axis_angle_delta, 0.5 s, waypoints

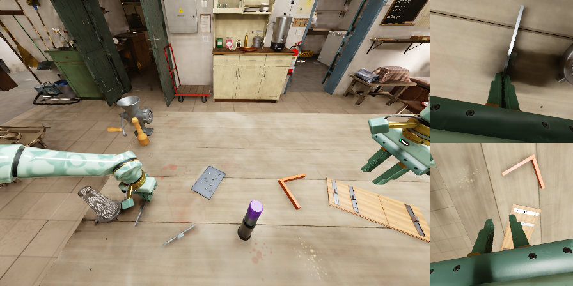R 387 -393 1032, 0 2 -100, 100 1 0, 28. L 433 281 776, 0 0 -100, 6 100 0, 2. Base. Camera 167 2 1333, 73 2 -68, 2 -100 0

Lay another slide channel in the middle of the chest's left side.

right position: 1.5 11.8 0.8; rotation: 1.00 0.00 0.00 15.4
left position: -0.5 -4.2 6.7; rotation: -0.23 -0.07 -0.97 28.8; gripper: 0.0
base: 0.0 0.0 0.0
